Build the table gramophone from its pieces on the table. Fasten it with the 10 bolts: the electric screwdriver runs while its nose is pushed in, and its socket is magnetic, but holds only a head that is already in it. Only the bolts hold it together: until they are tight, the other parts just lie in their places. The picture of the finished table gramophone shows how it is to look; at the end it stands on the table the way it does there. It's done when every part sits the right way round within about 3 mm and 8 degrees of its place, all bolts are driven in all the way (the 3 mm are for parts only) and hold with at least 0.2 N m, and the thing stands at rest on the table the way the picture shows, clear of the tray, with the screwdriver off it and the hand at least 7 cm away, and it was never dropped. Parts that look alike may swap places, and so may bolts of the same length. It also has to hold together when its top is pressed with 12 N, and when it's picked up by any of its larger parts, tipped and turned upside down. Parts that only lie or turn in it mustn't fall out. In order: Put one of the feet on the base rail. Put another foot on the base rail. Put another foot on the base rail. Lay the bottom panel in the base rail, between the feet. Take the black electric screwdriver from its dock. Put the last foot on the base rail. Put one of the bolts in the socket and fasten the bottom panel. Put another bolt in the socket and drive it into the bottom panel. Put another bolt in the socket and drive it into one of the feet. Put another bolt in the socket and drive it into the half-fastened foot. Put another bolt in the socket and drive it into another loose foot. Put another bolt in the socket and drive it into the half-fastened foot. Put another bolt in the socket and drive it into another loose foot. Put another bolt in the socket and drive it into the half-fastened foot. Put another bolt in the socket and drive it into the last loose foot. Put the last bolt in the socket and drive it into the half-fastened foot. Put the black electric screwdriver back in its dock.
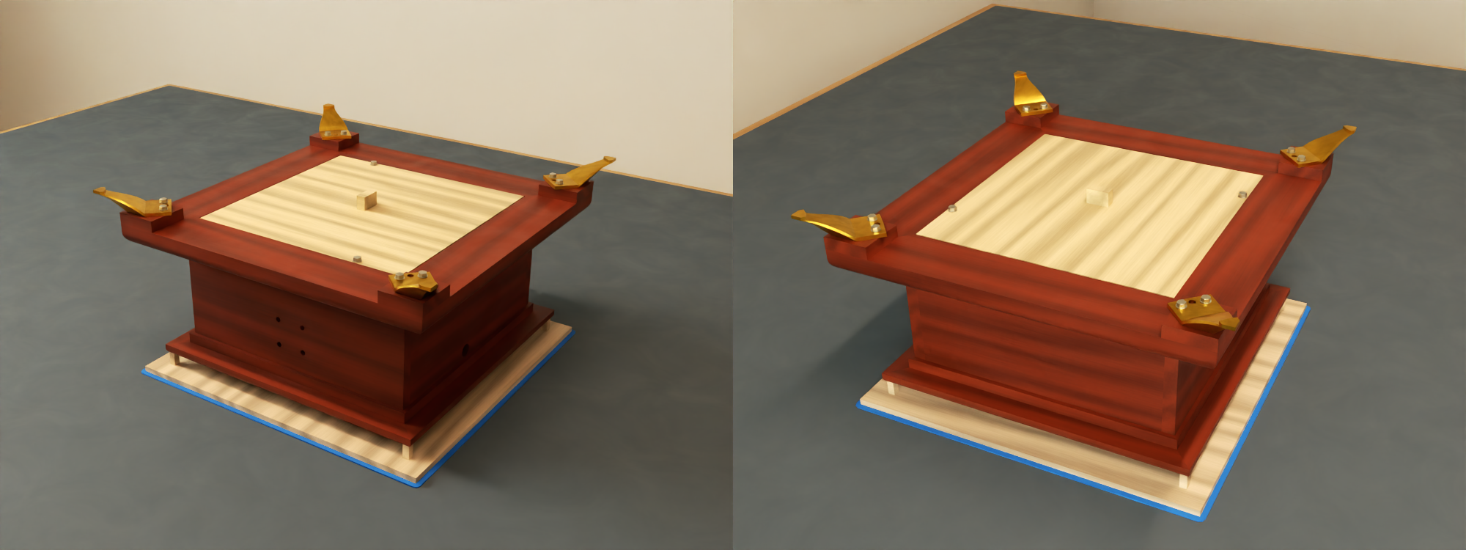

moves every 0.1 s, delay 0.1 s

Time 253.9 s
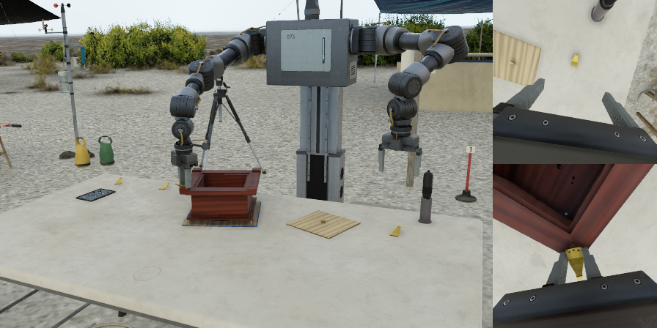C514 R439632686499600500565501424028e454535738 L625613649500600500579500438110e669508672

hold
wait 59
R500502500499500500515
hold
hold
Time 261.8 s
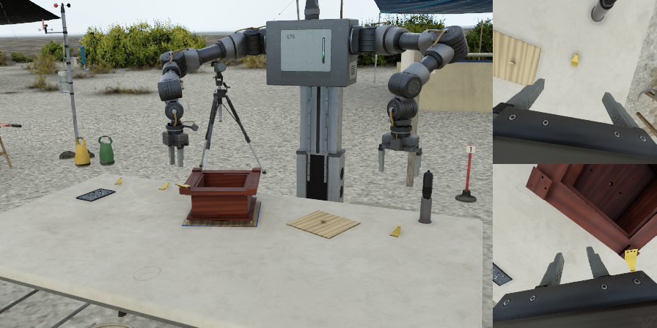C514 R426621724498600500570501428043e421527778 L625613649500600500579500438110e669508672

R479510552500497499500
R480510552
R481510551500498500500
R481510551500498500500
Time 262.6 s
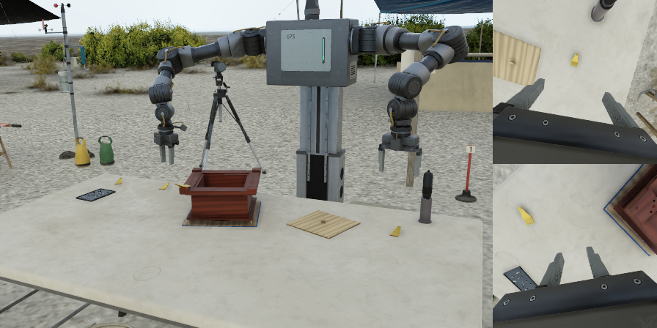C514 R410630765499600500574500433043e414524814 L625613649500600500579500438110e669508672

R481511552500497500500
R481512550500497500500
R481516548500498500500
R482521545500498500500
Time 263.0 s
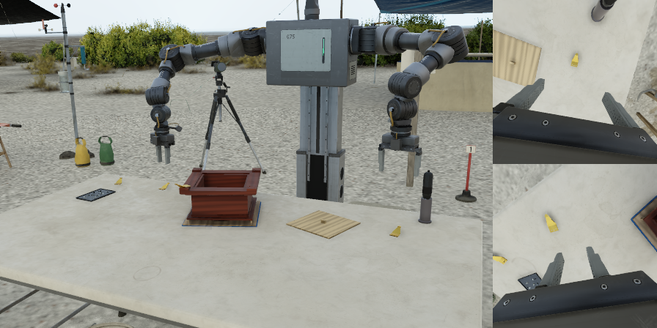C514 R403635785500600500577500436043e415522827 L625612649500600500579500438110e669508672

R485528538500497500500
R490535528500497500500
R494542517500498500500
R496544509500498500500
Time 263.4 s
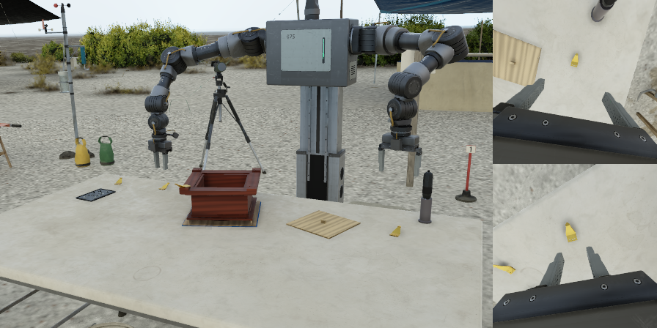C514 R398648798500600500579500438043e416527828 L625612649500600500579500438110e669508672

R498540504e505527480
R499531502
R499521500
R500514501500500501500
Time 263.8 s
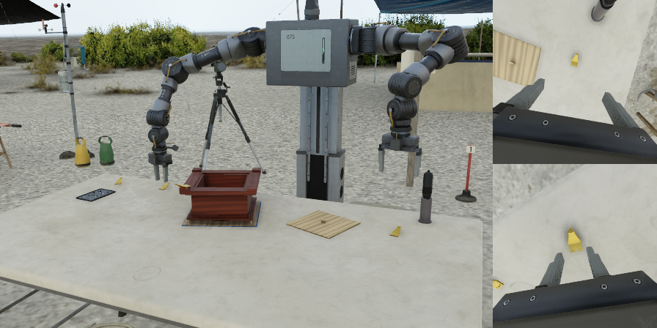C514 R398662799501600500580500439043e418537821 L624613649500600500579500438110e669508672

R501507500
hold
hold
hold
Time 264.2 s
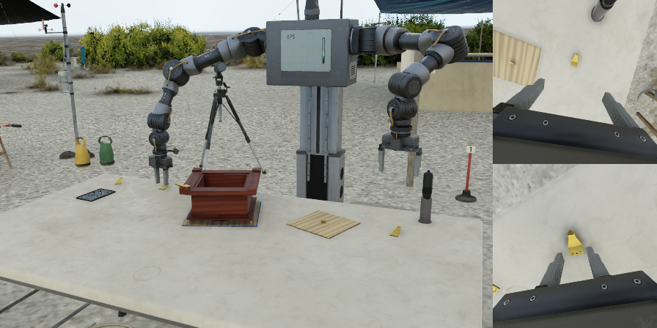C514 R398663799500600500580500440043e419538820 L625613649500600500579500438110e669508672

hold
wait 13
R501504500
R501510501
R502513500
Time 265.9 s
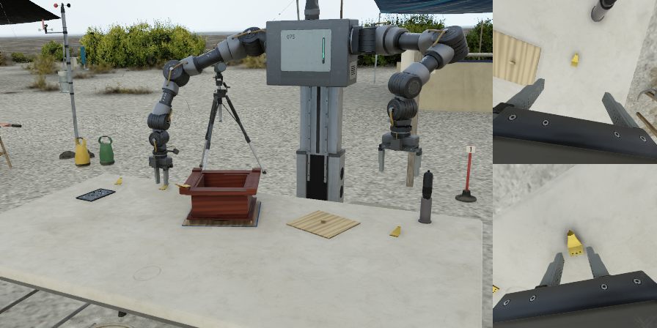C514 R398665799500600500580500440043e419540820 L625613649500600500579500438110e669508672

R501513500
R501509499
R501506500
hold
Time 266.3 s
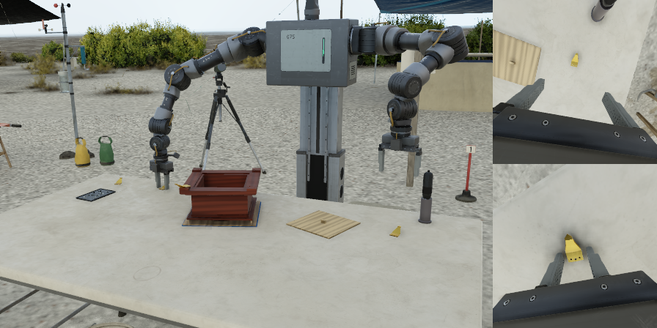C514 R399669799500600500580500440043e421543818 L625613649500600500579500438110e669508672

R500501501
R500501500500500500460
R500501500500500500460
R500501500500500500460
R500501500500500500461
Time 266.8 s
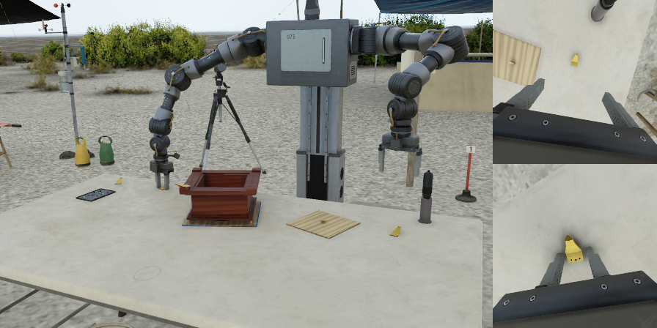C514 R399669799500600500580500439032e421544818 L625613649500600500579500438110e669508672

hold
hold
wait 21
R500500501
R500495501
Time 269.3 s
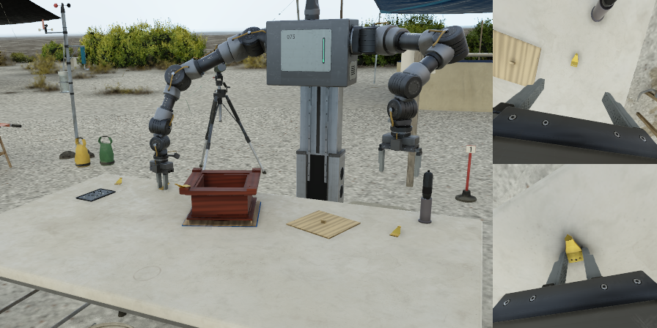C514 R399669799500600500580500440028e421544818 L625613649500600500579500438110e669508672

R500487501500499500500
R499473500500495500500
R500461500500490500500
R500451500500481500500
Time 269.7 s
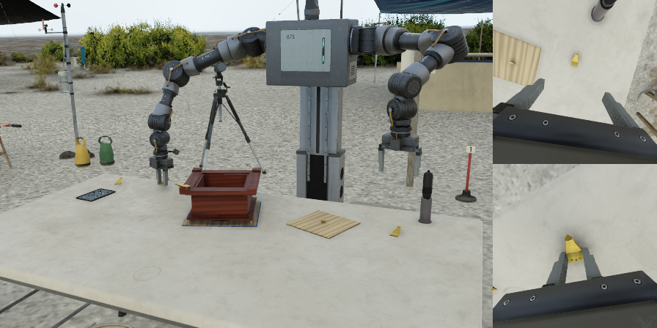C514 R398660799500600500583500445028e418535823 L624613649501600500579500438110e669508672

R501447500500474499500
R502443500500468499500
R502440499500464499500
R504442495500462500500
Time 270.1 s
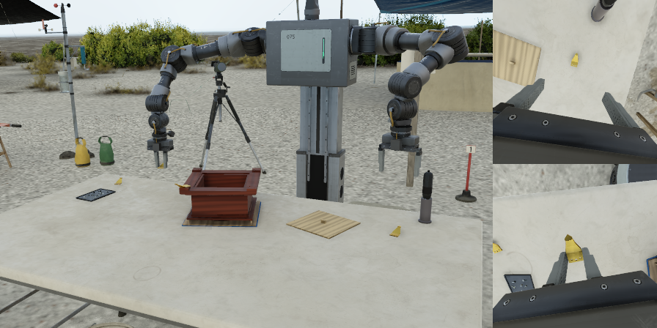C514 R399638799500600500599500483028e416519834 L625613649500600500579500438110e669508672

R507446490500460500500
R514453483501457500500
R521461476501455499500
R528473467501456499500
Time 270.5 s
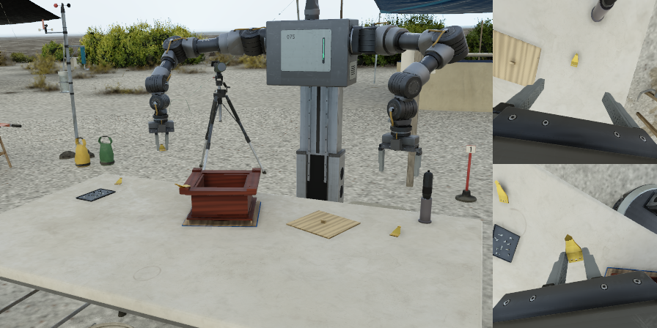C514 R404618793500600500592500539028e417512840 L625612649500600500579500438110e669508672

R533484461500458500500e494501476
R537492457500460500500
R539496457500462500500
R540499457500463500500
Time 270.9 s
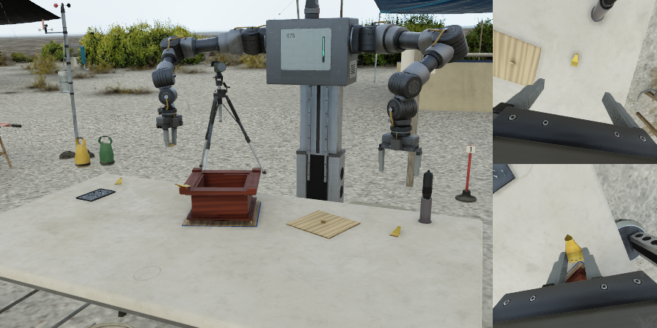C514 R417614777500600500557500582028e414514829 L625613649501600500579500438110e668508672

R540499457500464500500e495509453
R540500457500464499500 Le500499500
R539500456500465500500
R540500456500465500500
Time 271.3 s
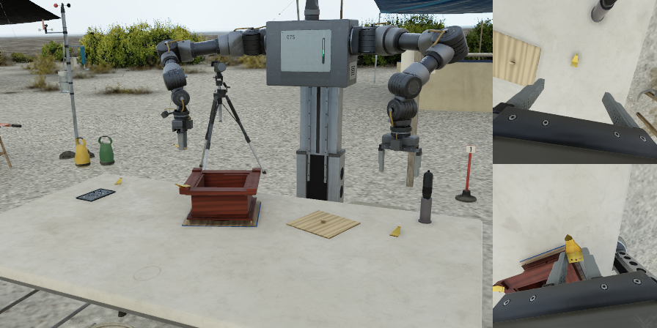C514 R433614759500600500511500599028e413516809 L624612649500600500579500438110e668508672

R541502457500465500500
R541501456500464500500
R541500455500464500500
R539500456500465500500
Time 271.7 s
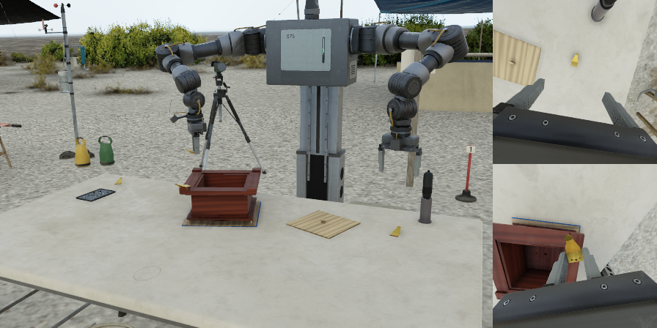C514 R449614741500600500463500593028e417520786 L625613649500600500579500438110e668508672

R540500456500465500500
R539500458499465500500e525495444
R539500458499465500500
R538499457499465500500
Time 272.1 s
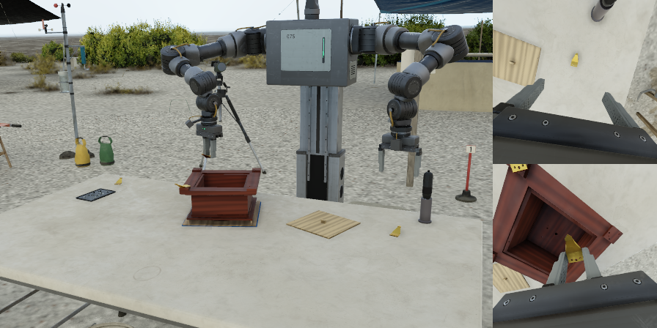C514 R464615724500600500423500564028e426520763 L625613649501600500579500438110e668508672

R538500456500465500500e535496451
R539500455500464500500
R538501455500465500500
R539500454499465500500
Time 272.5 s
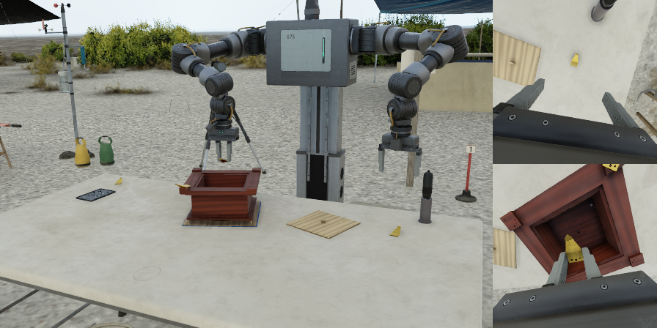C514 R479615706500600500402500520028e441519744 L625613649500600500579500438110e668508672

R540500454499465500500
R540502455499464500500
R537505458500464500500
R531511465500465500500
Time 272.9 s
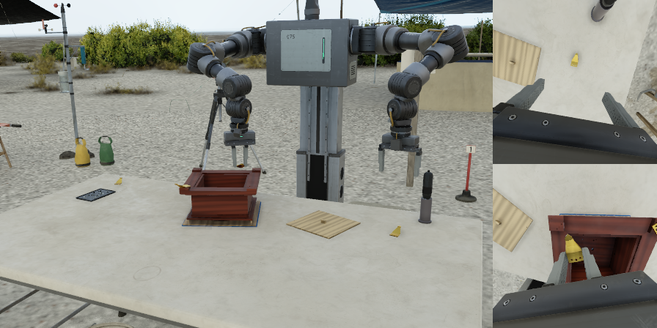C514 R494616688500600500404500471028e461518729 L625613649500600500579500438110e668508672

R524517474499468500500
R514522485499475500500
R506524494499483500500
R501522499499490500500
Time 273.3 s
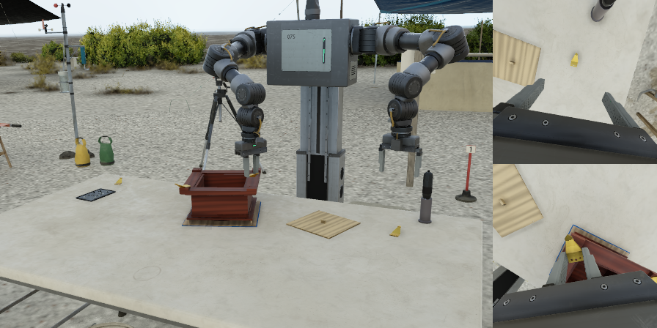C514 R501624680500600500420500440028e473522724 L625613649500600500579500438110e668508672

R499518500
R500513500
R500509500
R500504500500500500500
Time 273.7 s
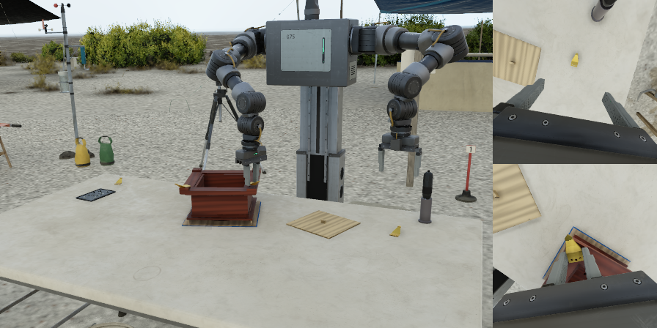C514 R501630680500600499423500437028e475526724 L625613649500600500579500438110e668508672

hold
R500500501
hold
hold
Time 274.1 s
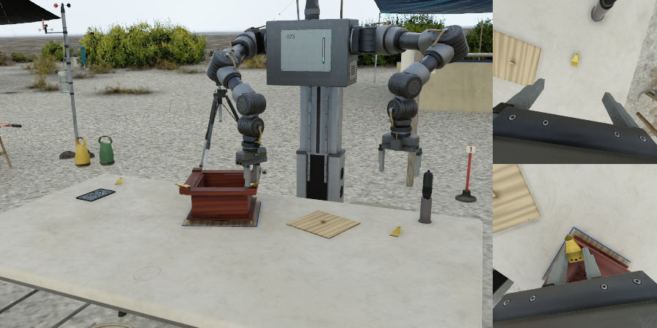C514 R501630680500600499423500437028e475526724 L625613649500600500579500438110e668508672

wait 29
R500500500
R499501500500499500500
R499503500
R499503500
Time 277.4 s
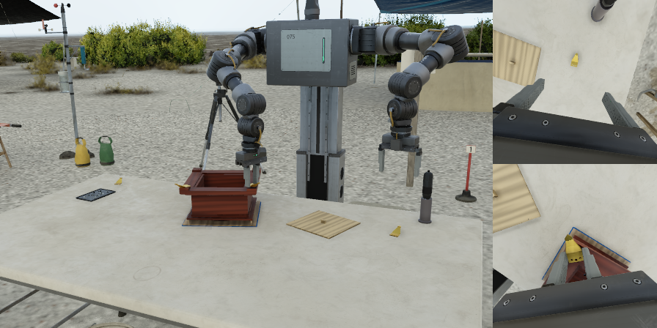C514 R501631680500600500423500436028e476527724 L625613649500600500579500438110e668508672

R500503501
hold
R500502501
hold
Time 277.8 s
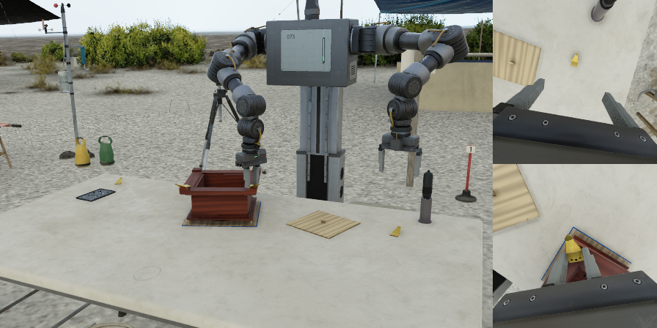C514 R501632680500600499423500436028e476527724 L625613649500600500579500438110e668508672

R500502500
hold
hold
hold
hold
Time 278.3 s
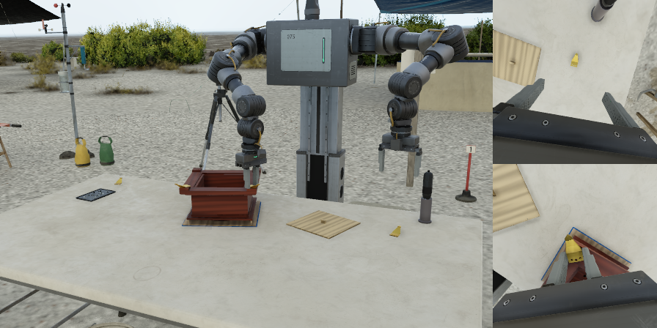C514 R501632680500600499423500436028e476527724 L625613649500600500579500438110e668508672

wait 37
R500501500500500500515
hold
hold
hold
R501500501 L500501500500500500460
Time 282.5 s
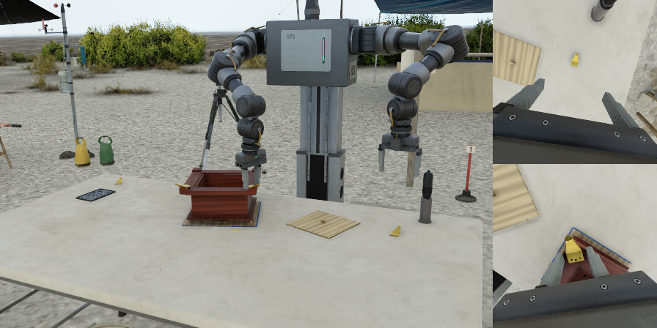C514 R501632680500600500423500436043e476527724 L625613649500600500579500438110e668508672

R501496501 L500507500500500500460
R500490502 L500516501500500500460
R496482505500501500500 L501529502500500500460
R492477513500503500500 L502540503500500500460
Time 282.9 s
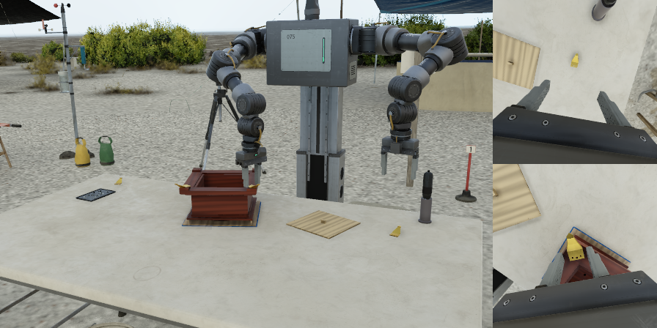C514 R501628681500600500423500436043e474525725 L625619649500600500579500438076e667511671

R485479524500506500500 L502549503500500500467
R479484535500508500500 L501553503e484531497
R475492543501509500500 L500554503
R473496546501510499500 L500552503
